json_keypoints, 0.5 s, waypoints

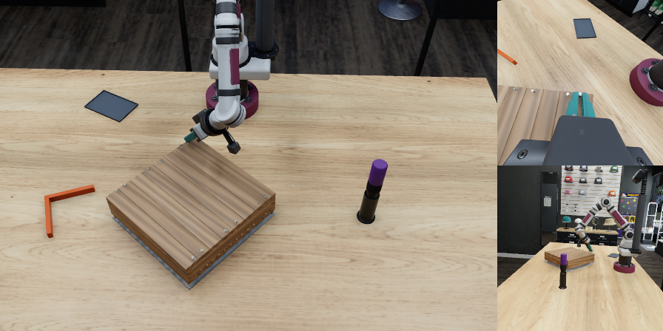R 277 -91 121, -42 -50 -76, -77 64 -1, 6. Camera 1241 123 1080, -67 -4 -74, -5 100 -1
{"arm": {"points": [327.0, -30.9, 211.6, 287.0, -99.8, 120.9, 266.9, -82.9, 120.7]}}

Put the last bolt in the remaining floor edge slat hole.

{"arm": {"points": [326.0, -31.1, 217.2, 283.7, -98.1, 126.4, 268.2, -85.1, 126.3]}}
